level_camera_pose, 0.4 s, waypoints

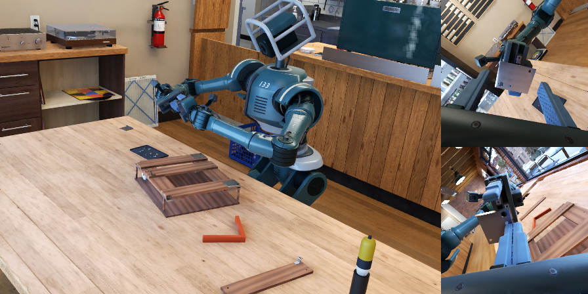R -117 539 1778, 37 0 -93, -81 49 -32, 0. L -91 521 1752, -36 7 93, 49 86 12, 70. Base. Camera 803, 3 36 93, 100 -8 0
R471635694537500407419549468000 L477630688464507593549586512070 B500500500

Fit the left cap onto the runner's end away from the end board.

L477630688465508593549587511070
